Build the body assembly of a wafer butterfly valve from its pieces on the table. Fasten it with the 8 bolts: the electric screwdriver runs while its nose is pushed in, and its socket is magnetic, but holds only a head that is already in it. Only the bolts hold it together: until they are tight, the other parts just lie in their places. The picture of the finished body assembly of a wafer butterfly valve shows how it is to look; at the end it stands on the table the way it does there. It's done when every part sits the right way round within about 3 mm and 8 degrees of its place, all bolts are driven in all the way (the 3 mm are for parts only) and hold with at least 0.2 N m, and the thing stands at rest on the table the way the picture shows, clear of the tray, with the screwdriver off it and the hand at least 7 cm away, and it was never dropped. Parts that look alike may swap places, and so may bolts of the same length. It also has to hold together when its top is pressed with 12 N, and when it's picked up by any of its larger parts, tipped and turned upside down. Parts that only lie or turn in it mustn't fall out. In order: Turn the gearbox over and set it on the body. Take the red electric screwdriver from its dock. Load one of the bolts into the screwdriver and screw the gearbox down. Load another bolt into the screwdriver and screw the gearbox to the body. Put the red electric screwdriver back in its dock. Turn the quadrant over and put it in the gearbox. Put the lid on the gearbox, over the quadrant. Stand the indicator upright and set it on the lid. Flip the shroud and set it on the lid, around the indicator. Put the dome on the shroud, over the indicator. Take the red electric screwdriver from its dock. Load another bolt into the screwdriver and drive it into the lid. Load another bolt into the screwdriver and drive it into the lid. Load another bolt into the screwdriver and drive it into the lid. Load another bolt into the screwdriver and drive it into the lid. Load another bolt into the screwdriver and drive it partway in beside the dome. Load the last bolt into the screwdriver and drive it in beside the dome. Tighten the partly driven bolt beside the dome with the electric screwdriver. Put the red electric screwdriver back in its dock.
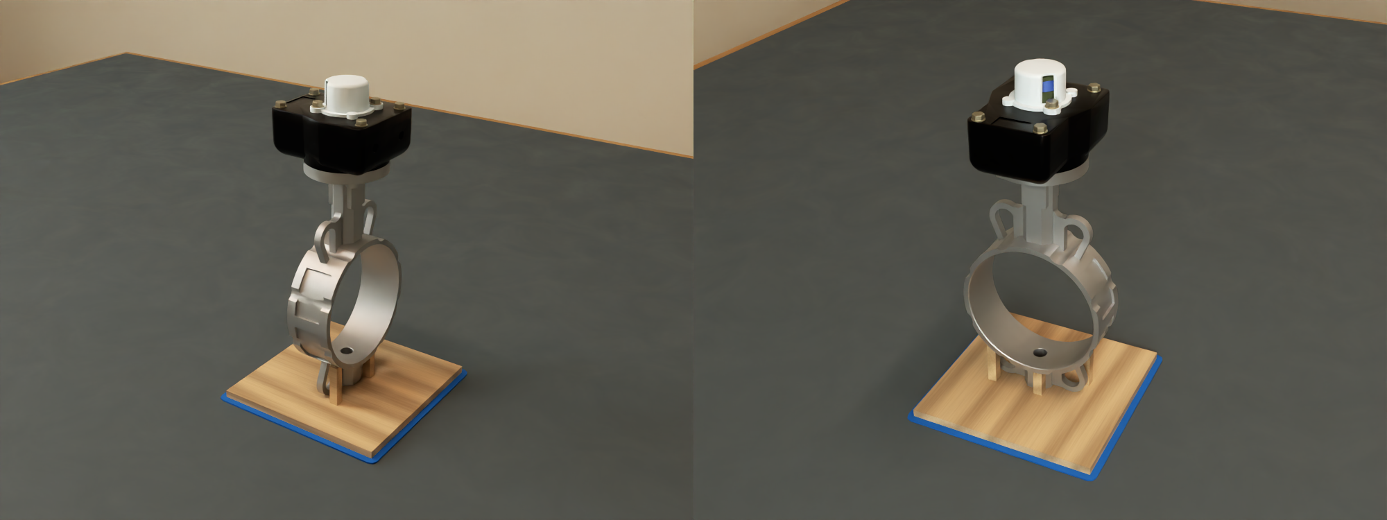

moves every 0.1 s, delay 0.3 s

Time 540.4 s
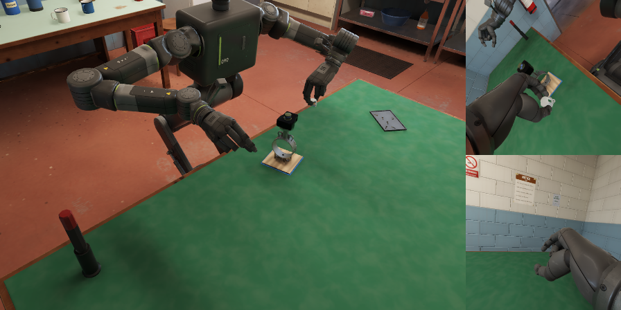C539 R513634423573560466515438423020t515522624i515571625m507543574r490541566l478539560e397620473 L573659526501600496580502560020t516470624i524435625m506434625r490458560l479460554e609645609

L470478464499507500500
L470479465499506500500
L472482468499505500500e485482459
L475486472498504500500
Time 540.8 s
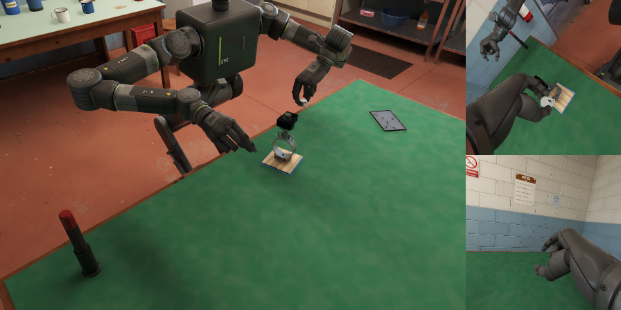C539 R513634423573560466515438423020t515522624i515571625m507543574r490541566l478539560e397620473 L561650510501600494586502552020t516470624i524435625m506434625r490458560l479460554e606642587

L480495477
L486504483499501500500
L493510492
L498510499
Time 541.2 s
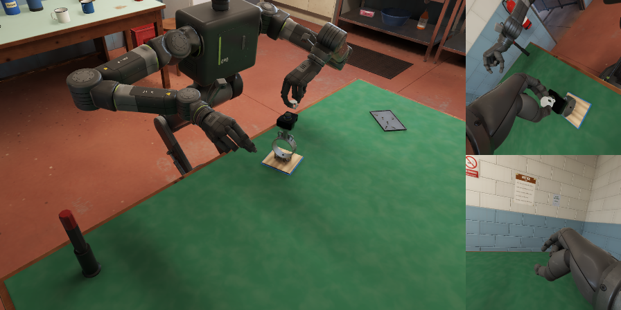C539 R512634423573560466515438423020t515522624i515571625m507543574r490541566l478539560e397620473 L551644498501600494589502546020t516470624i524435625m506434625r490458560l479460554e600635569

L500506502
hold
hold
hold
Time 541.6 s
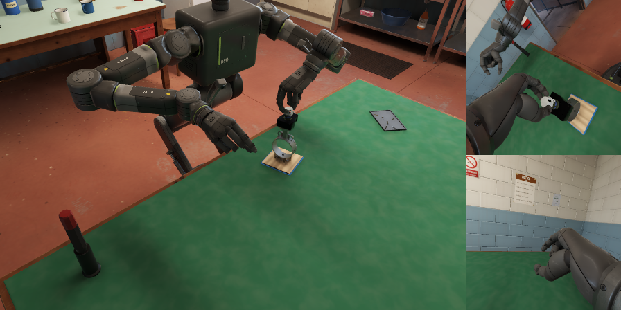C539 R513634423573560466515438423020t515522624i515571625m507543574r490541566l478539560e397620473 L547647493501600493589503545020t516470624i524435625m506434625r490458560l479460554e598636566

Lt501495499
hold
hold
Lt500495499
hold
